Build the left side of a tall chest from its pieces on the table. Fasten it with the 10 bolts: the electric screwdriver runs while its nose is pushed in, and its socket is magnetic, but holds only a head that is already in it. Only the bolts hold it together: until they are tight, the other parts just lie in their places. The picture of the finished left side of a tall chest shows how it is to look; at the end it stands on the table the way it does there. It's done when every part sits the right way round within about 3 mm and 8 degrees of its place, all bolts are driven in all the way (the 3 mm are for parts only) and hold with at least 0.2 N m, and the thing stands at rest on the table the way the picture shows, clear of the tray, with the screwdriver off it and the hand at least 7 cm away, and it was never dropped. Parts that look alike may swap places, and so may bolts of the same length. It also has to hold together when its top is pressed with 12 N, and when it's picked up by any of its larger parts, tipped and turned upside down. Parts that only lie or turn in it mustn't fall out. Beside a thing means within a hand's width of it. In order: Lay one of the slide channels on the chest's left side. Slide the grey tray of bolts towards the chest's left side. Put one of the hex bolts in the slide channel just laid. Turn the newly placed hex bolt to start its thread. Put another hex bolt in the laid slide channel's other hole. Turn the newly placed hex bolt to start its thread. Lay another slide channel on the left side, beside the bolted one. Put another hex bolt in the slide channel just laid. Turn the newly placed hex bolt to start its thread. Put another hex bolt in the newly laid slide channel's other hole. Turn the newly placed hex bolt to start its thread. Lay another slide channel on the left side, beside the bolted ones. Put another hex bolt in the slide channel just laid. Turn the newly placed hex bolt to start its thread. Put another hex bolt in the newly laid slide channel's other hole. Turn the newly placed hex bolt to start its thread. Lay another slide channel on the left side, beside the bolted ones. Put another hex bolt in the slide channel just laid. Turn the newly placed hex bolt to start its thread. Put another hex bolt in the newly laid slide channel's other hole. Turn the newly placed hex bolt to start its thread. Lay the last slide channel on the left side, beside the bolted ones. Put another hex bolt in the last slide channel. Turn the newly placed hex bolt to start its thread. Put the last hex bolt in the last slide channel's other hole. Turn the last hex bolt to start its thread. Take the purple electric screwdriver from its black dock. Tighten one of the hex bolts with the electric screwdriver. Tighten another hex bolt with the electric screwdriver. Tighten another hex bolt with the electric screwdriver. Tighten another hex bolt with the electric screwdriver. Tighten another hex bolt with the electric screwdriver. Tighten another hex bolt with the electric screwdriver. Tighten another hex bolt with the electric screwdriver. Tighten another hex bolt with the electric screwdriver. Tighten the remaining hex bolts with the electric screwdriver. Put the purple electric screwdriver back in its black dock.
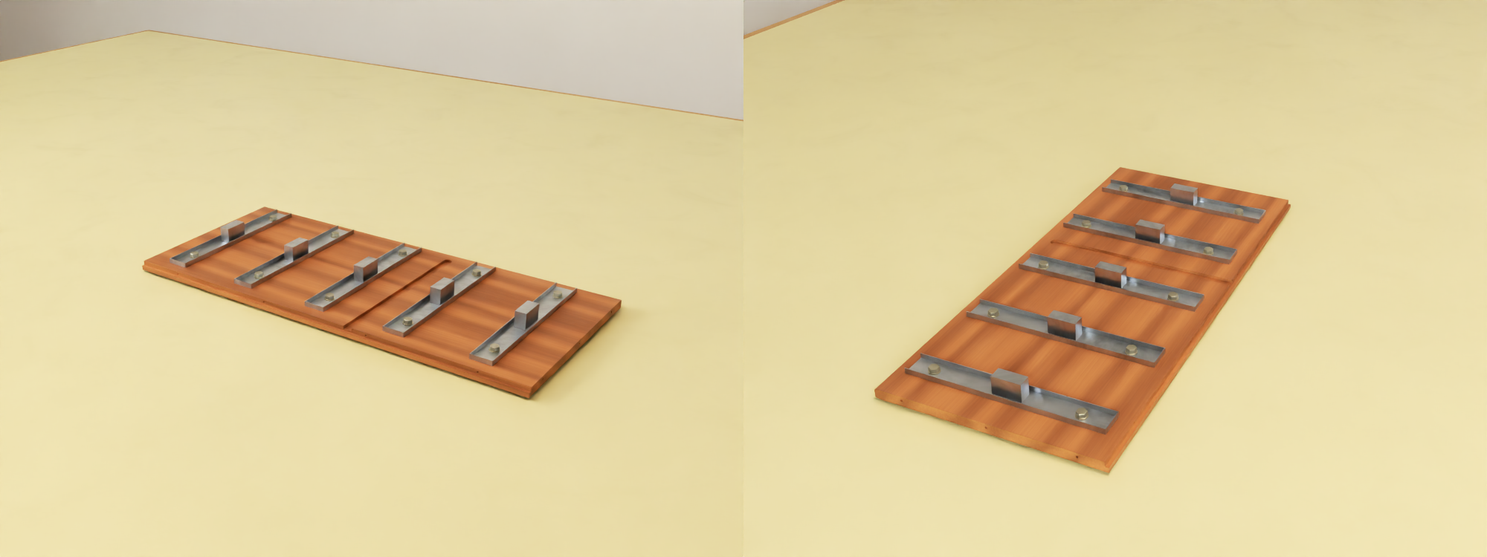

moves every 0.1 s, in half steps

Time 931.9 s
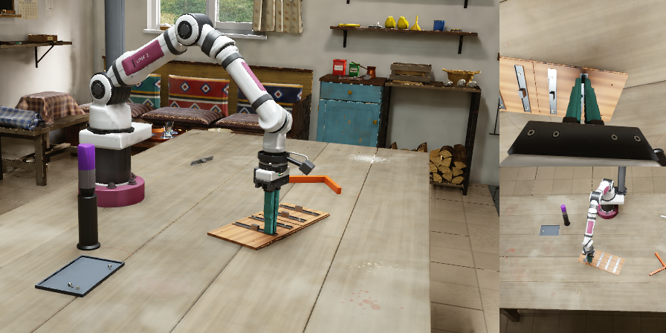C514 R515615562500600500443500418004

hold
hold
hold
hold
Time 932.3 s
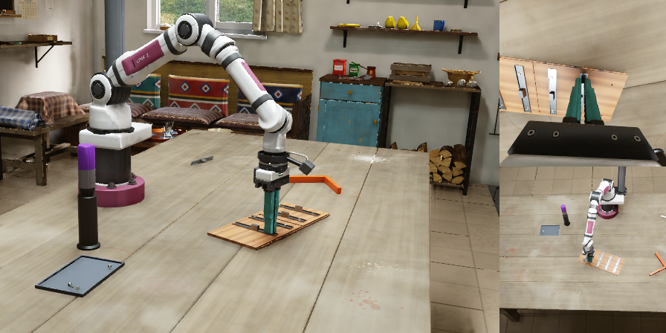C514 R515615562500600500443500418004

hold
hold
R501500502
R501502502
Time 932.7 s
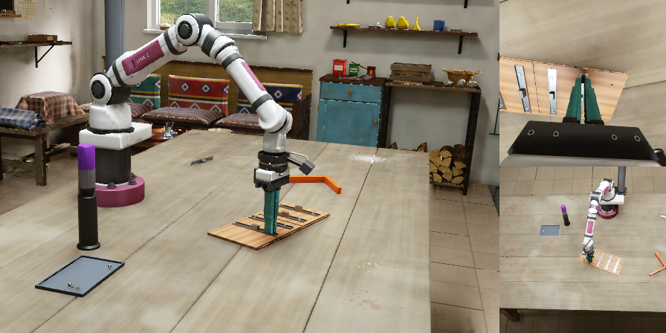C514 R515616562500600500443500418004

R500502500
R500500500500500500518
hold
hold
